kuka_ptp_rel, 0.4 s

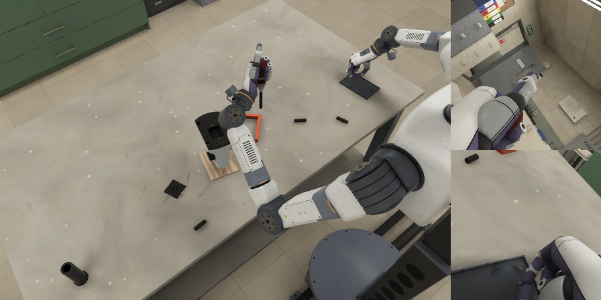R joints 59 56 -83 53 133 -52 -76, 578 -426 26, -6 10 -99, 65 76 4, 0, tips 17 40 106, 19 53 108, 7 44 67, -10 41 60, -21 40 55. L joints 28 20 -5 101 110 -59 33, 536 89 424, -34 -92 20, -94 31 -15, 0, tips 68 -94 79, 22 -39 77, 5 -35 72, -11 -32 67, -29 -43 73. Torso joints 718. Base. Camera -72 686 1165, 49 -30 -81, -59 -80 -6

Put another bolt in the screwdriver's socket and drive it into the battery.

R: PTP_REL {A1 8.24, A2 2.47, A3 -11.78, A4 16.35, A5 -11.43, A6 14.09, A7 31.46}
L: PTP_REL {A1 0.15, A2 0.01, A3 -0.05, A4 -0.07, A5 -0.04, A6 0.03, A7 0.11}
SET_torso({t1 -1.0})
